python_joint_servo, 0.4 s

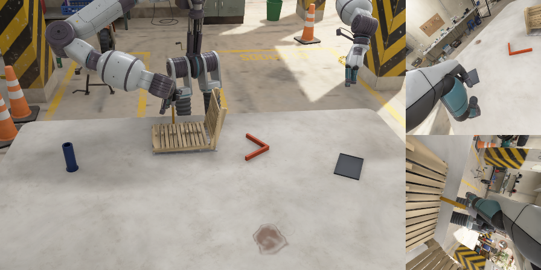R joints 26 69 -51 121 -64 84 -6, 262 -195 151, -12 88 -47, -95 -24 -20, 0, tips 86 117 98, 31 57 100, 7 49 86. L joints 68 78 -74 104 97 -44 -27, 603 418 234, 0 0 -100, -71 70 0, 16, tips 24 -33 133, 26 -84 135, 9 -55 93. Torso joints 561. Base. Camera 1711 -815 966, -75 37 -54, 44 90 0
right.servo_j([0.455, 1.205, -0.897, 2.113, -1.118, 1.473, -0.108])
right.gripper.move(0.000)
right.move_thumb(0.086, 0.117, 0.098)
right.move_index(0.031, 0.057, 0.100)
right.move_middle(0.007, 0.049, 0.086)
left.servo_j([1.186, 1.354, -1.288, 1.807, 1.685, -0.764, -0.473])
left.gripper.move(0.016)
left.move_thumb(0.024, -0.033, 0.133)
left.move_index(0.026, -0.084, 0.135)
left.move_middle(0.009, -0.055, 0.093)
torso.move(0.561)
base.move(0.000, 0.000, 0.000)

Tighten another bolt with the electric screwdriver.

right.servo_j([0.455, 1.208, -0.891, 2.114, -1.103, 1.474, -0.112])
right.move_thumb(0.083, 0.118, 0.098)
right.move_index(0.031, 0.057, 0.095)
right.move_middle(0.007, 0.051, 0.081)
left.servo_j([1.187, 1.355, -1.287, 1.808, 1.685, -0.764, -0.473])
left.move_middle(0.009, -0.054, 0.093)
